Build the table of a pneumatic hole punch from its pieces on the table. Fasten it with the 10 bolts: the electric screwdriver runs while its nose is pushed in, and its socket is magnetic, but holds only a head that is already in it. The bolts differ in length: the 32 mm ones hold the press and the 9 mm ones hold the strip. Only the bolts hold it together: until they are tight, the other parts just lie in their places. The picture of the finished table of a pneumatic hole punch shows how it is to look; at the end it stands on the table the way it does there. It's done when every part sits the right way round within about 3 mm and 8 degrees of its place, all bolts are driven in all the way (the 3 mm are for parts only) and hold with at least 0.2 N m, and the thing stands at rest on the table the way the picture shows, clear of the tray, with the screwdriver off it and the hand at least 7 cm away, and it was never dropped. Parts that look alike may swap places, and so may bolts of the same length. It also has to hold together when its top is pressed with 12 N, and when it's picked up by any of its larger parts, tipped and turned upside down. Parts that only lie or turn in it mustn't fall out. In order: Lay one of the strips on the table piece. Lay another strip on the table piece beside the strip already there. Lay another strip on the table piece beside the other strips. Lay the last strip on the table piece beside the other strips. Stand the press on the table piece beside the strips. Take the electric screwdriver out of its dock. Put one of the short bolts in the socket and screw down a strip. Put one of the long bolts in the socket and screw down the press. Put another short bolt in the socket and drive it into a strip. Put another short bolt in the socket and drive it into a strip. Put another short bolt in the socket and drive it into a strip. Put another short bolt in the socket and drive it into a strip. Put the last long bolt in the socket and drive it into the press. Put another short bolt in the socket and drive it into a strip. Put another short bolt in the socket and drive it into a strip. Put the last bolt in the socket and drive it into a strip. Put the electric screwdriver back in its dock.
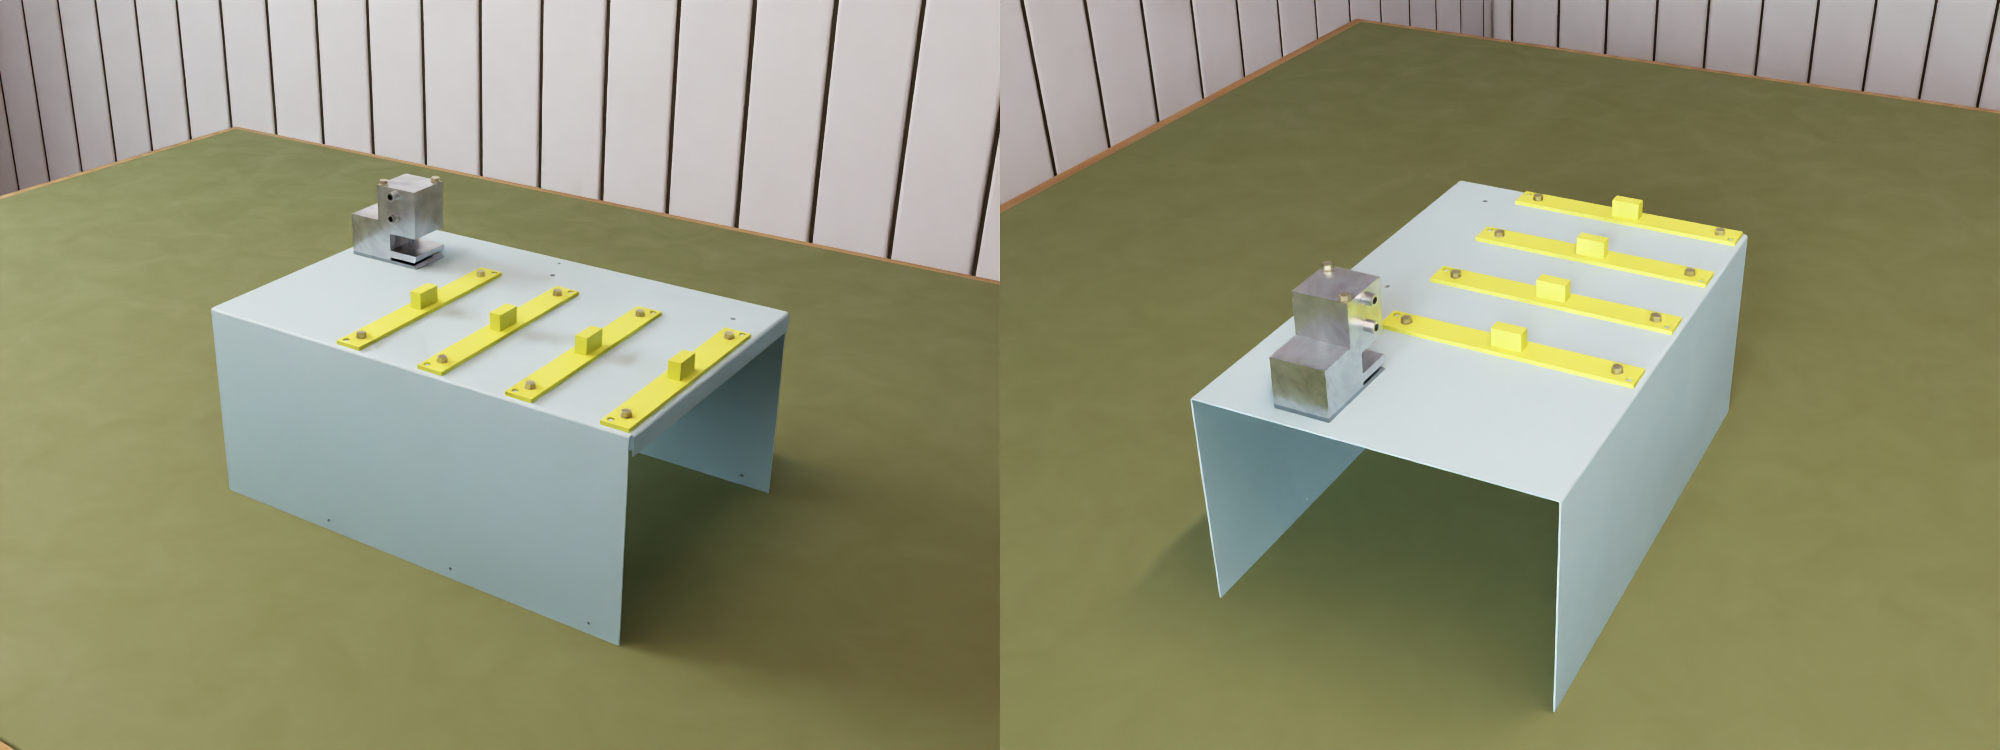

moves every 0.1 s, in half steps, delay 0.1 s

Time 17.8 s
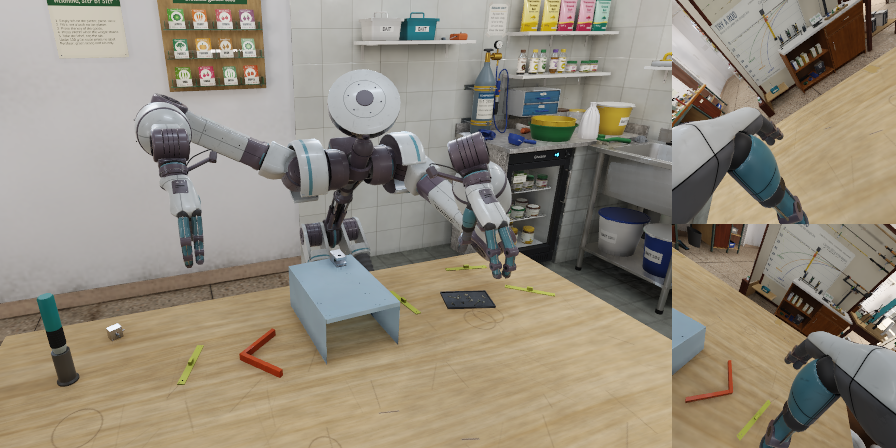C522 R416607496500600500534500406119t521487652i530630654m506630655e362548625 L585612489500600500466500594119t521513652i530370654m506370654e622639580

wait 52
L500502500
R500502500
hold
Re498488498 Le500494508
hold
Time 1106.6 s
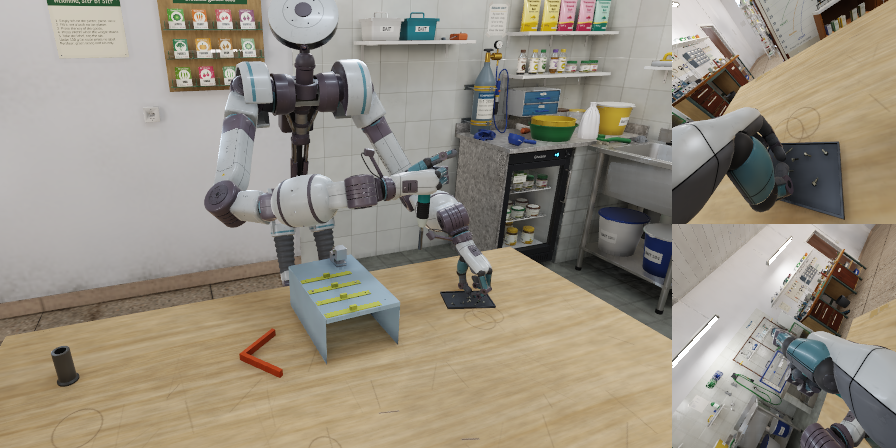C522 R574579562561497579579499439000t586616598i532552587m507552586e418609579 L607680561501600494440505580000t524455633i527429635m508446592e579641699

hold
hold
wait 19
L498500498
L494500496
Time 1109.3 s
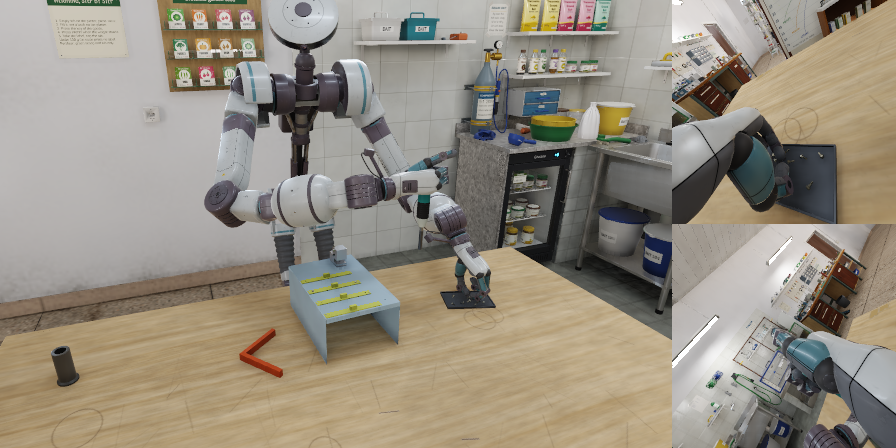C522 R574579562561497579579499439000t586616598i532552587m507552586e418609579 L605681559502600495440505580000t524455633i527429635m508446592e577642698

L489512487
L492510492
L496506496
L498504498500498500500
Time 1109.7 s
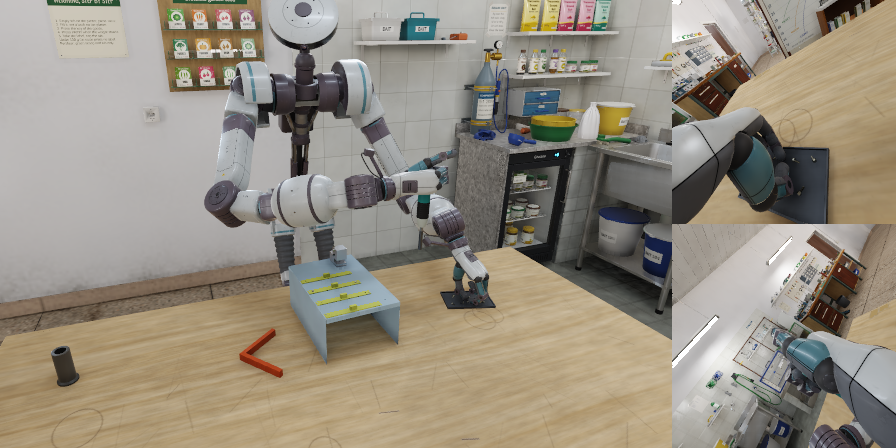C522 R574579562561497579579499439000t586616598i532552587m507552586e418609579 L603683557501600495440505580000t524455633i527429635m508446592e576642695

hold
hold
L500500502
hold
hold
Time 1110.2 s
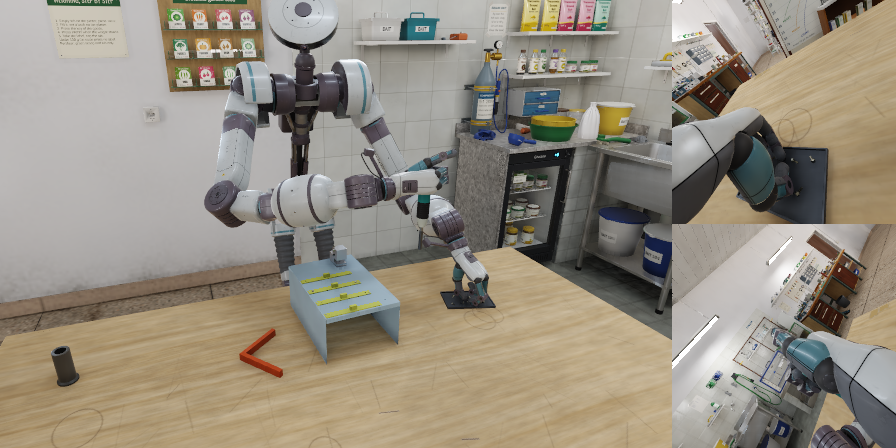C522 R574579562561497579579499439000t586616598i532552587m507552586e418609579 L603683557501600495439505579000t524455633i527429635m508446592e575643695

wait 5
L500502500
hold
L500502500
L498504500t500498500i501503500
Lt500496500i501505500
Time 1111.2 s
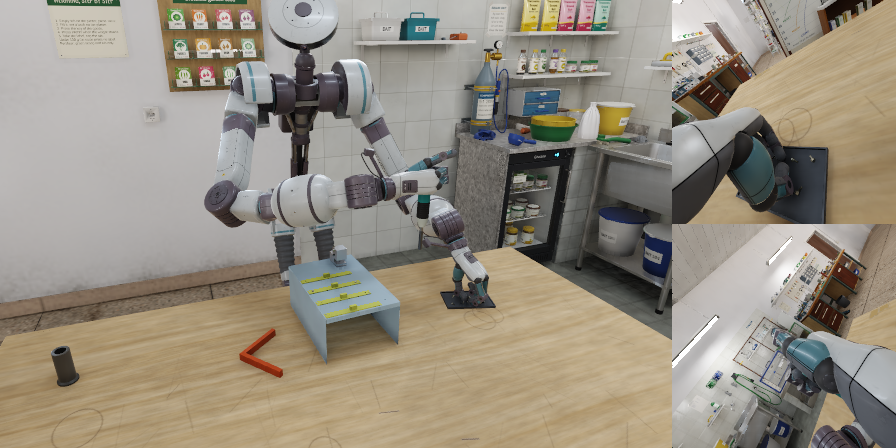C522 R574579562561497579579499439000t586616598i532552587m507552586e418609579 L603683557501600495439505579000t524455633i527429635m508446592e575643695

hold
L500504502t500496501i500503501
hold
Lt500499499i500502499
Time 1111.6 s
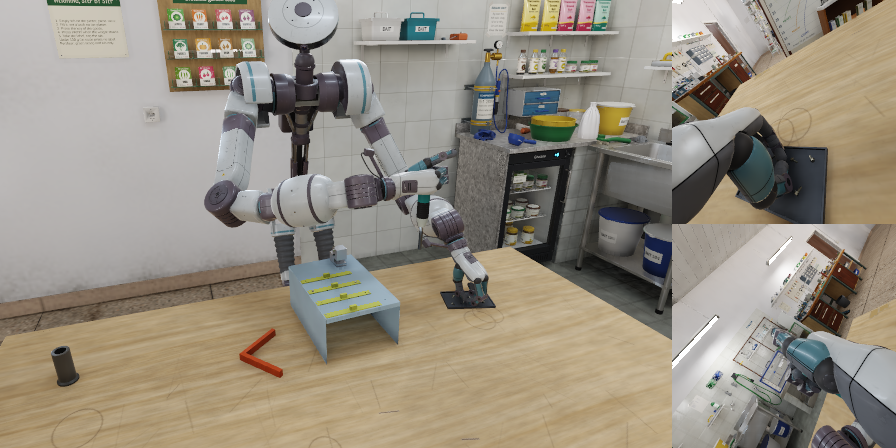C522 R574579562561497579579499439000t586616598i532552587m507552586e418609579 L603683557501600495439505579000t524451633i528434635m508446592e575643695

Lt500498498i500504498m500500497
L500504500m501500496
L500502500m501500496
Lm500500497
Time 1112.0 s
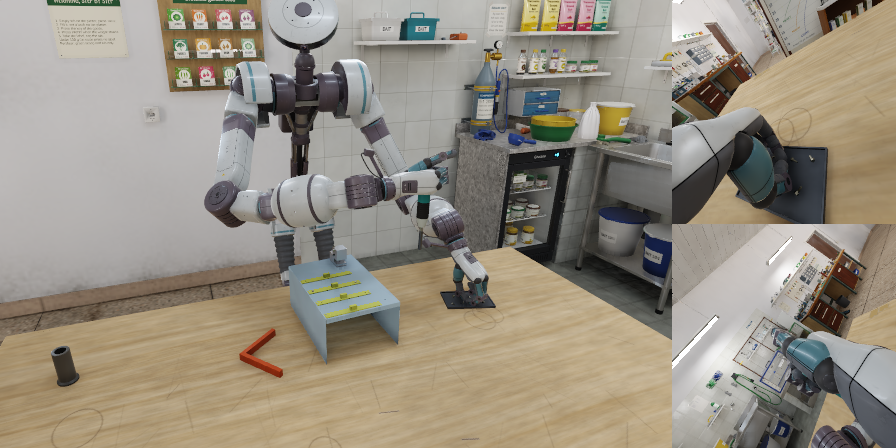C522 R574579562561497579579499439000t586616598i532552587m507552586e418609579 L603684557501600495439505579000t524451633i528435635m508446590e575643695

Lm500499497
hold
hold
Le458520492
hold
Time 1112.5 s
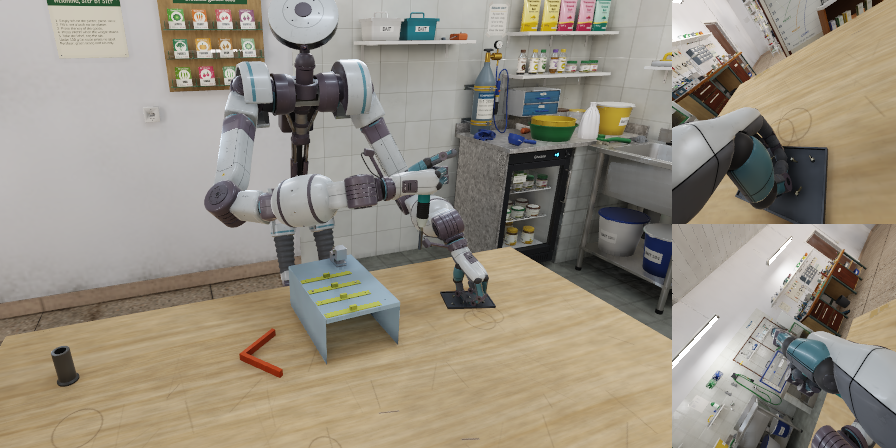C522 R574579562561497579579499439000t586616598i532552587m507552586e418609579 L603684557501600495439505579000t524451633i528435635m509445586e575643695

Lm500500499
L500500502m500500497
L500498500m500500496
L500494500
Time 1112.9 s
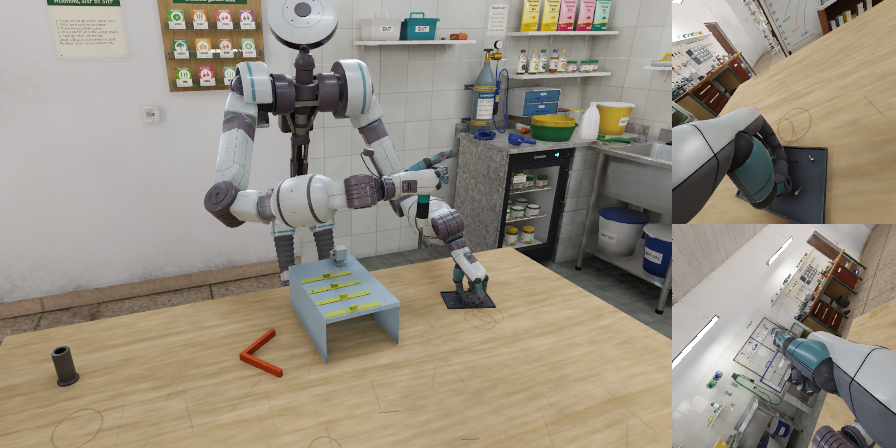C522 R573579562561497579579499439000t586616598i532552587m507552586e418609579 L603684557501600495439505579000t524451633i528435635m509445585e570645694

L500488500m500500498
L500488500
L500490500
hold
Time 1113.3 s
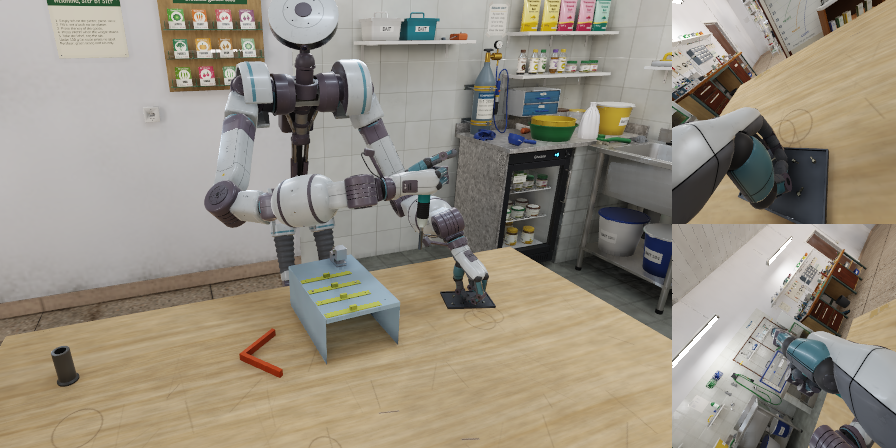C522 R574579562561497579579499439000t586616598i532552587m507552586e418609579 L603682557502600495439505579000t524451633i528435635m509445581e570645694

hold
hold
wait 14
Lt501497499
hold
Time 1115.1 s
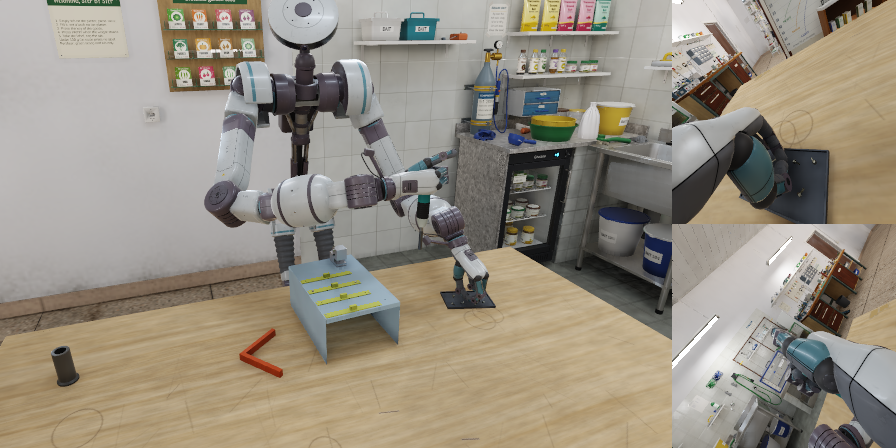C522 R574579562561497579579499439000t586616598i532552587m507552586e418609579 L603681557501600495439505579000t524451633i528435635m509445581e570645694

hold
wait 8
R498496502
R498488502
R496478500e495484490
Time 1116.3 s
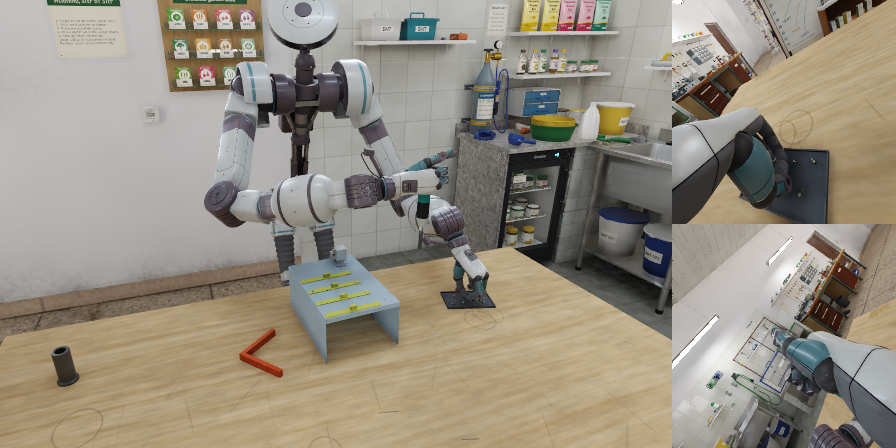C522 R573578562561497579579499439000t586616598i532552587m507552586e418609579 L603681557501600495439505579000t524451633i528435635m509445581e570645694

R496466500e493476484 L500498500
R494456500 L500494500
R494450498e493470480 L500488500
R496450496498500500500e495470482 L500480500500500498500
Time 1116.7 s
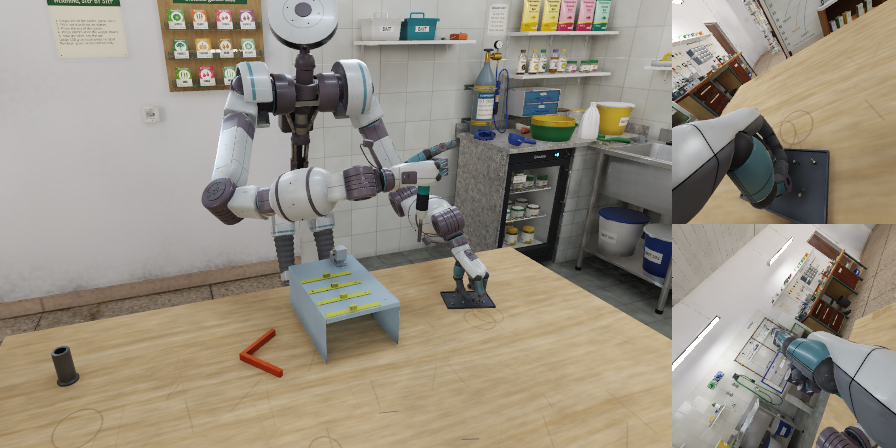C522 R573572562561497579579499439000t586616598i532552587m507552586e417606577 L603681557501600495439505579000t524451633i528435635m509445581e570645694

R498462498 L498474500500502498500
R500474500 L494468502500504496500
R500486502 L492460500499508490500
R500492502 L490456497499510484500
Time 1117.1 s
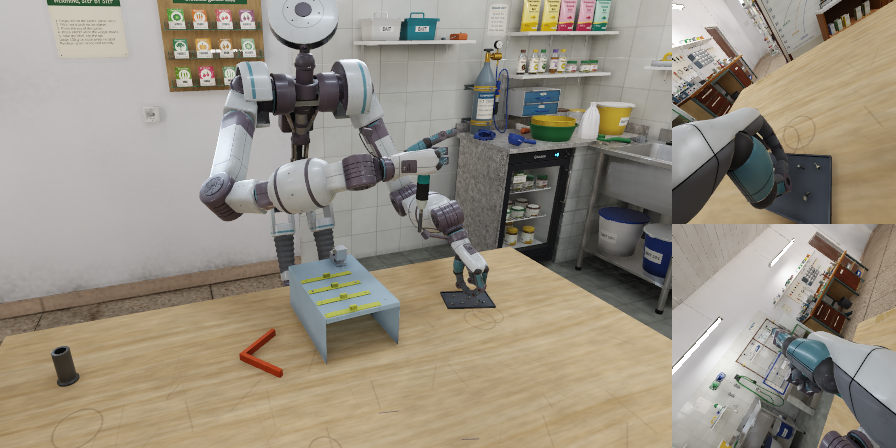C522 R572565561561497579579498439000t586616598i532552587m507552586e417602575 L602675557504600494441507580000t524451633i528435635m509445581e571644693

L484456497497514476500
L476460497498520470500
L468466496496524466500
L466466496496524464500
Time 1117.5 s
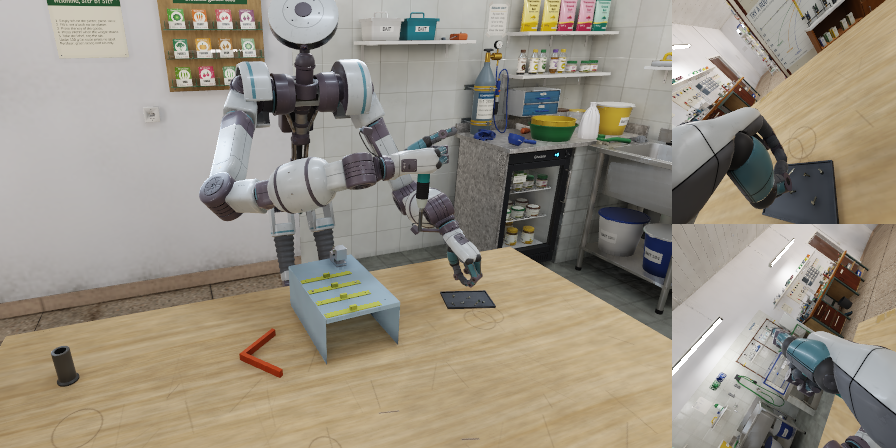C522 R572564561561497579579498439000t586616598i532552587m507552586e417601574 L599667556521597492452518586000t524451633i528435635m509445581e574643695

L462470494496524464500
L460472492494526464500
L456476491494526464500
L456478493496526462500
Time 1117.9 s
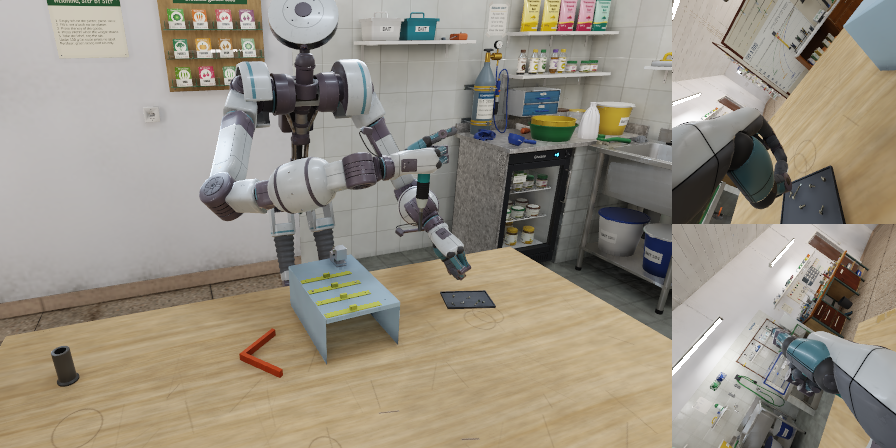C522 R572564562561496579579498439000t586616598i532552587m507552586e417601574 L593660554543589483474530592000t524451633i528435635m509445581e576643699

L456478493496524462500
L458478494494524462500e517492515
L456478491494526464500
L459478490496526462500
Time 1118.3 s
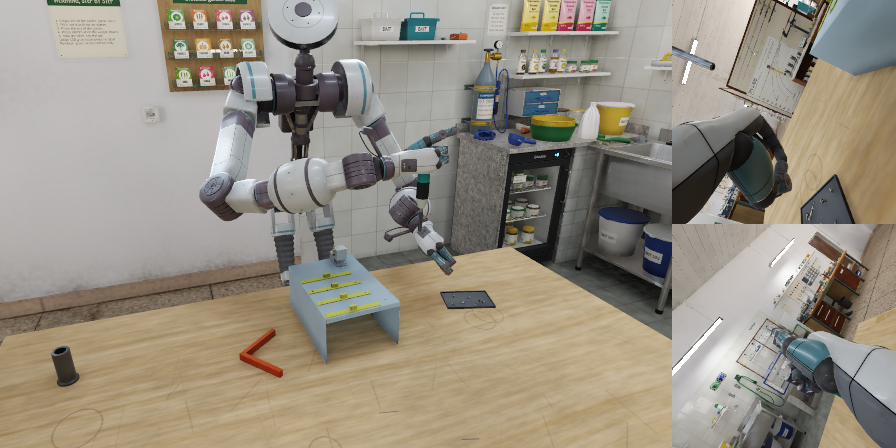C522 R572564562561496579579498439000t586616598i532552587m507552586e417601574 L585655552561574471499537593000t524451633i528435635m509445581e578642702

L459478490496526462500
R498500502 L460480492494526462500
R498502502 L462480494494526464500
R500506502 L462480496496526464500
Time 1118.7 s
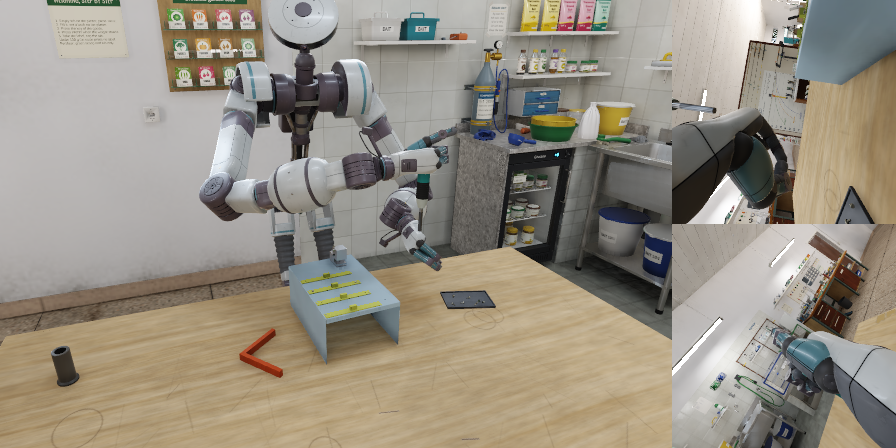C522 R572565562561496579579498439000t586616598i532552587m507552586e416602574 L577650549572554457526536590000t524451633i528435635m509445581e582640704

R500514500e500504502 L462478494496526464500
R500522500 L462478494496526462500
R500530500e500514508 L462480494494524464500
R500532500e499514510 L466478494494524464500
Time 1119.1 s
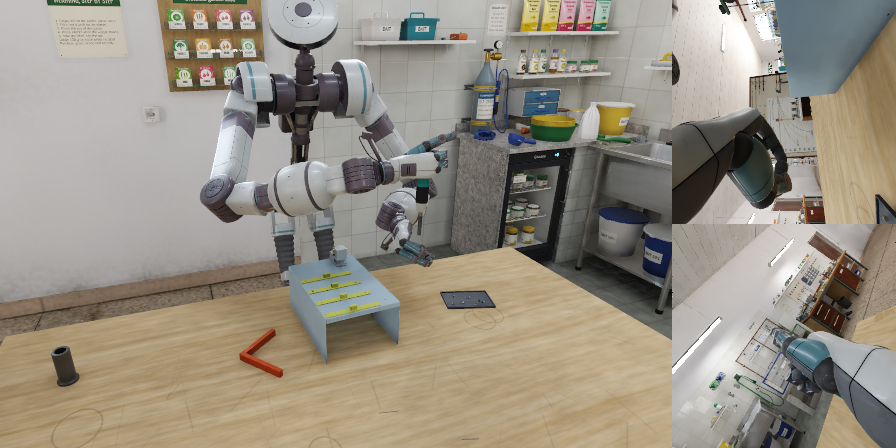C522 R572568562561496579579498439000t586616598i532552587m507552586e416603575 L569644548575534443550528582000t524451633i528435635m509445581e586637705

R500534500 L468482494496522468500
R502532500e501512510 L474482492496520472500
R502526500m501502493 L480490495497514480500
R500516500 L488492495499510486500
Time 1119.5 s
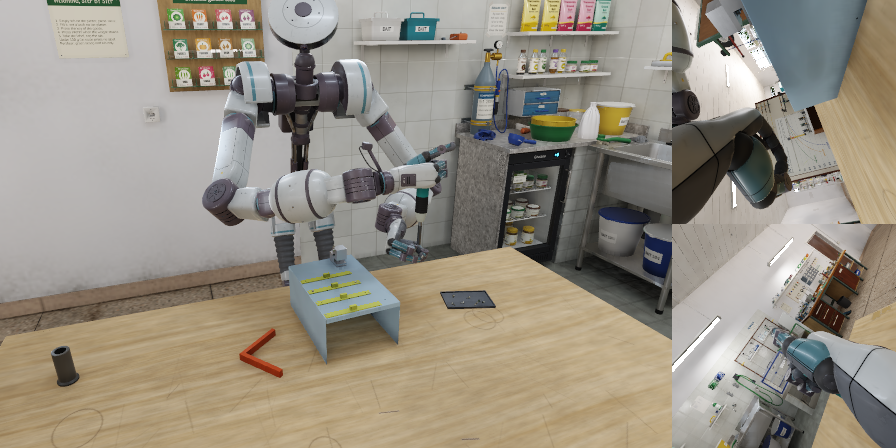C522 R573575562561496579579498439000t586617598i532552586m507552585e417607578 L563640546571516432566518573000t524451633i528435635m509445581e590634705

R498508502 L492494498500506492500
hold
hold
hold
hold
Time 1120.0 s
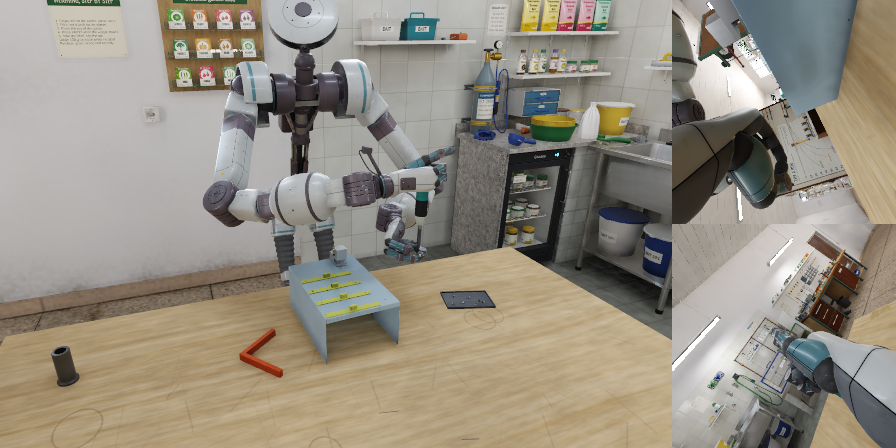C522 R572577562561496579579498439000t586617598i532552586m507552585e417608579 L561639545570512429569515571000t524451633i528435635m509445581e592633705

R500500500
hold
L500500500498500500500
hold
hold
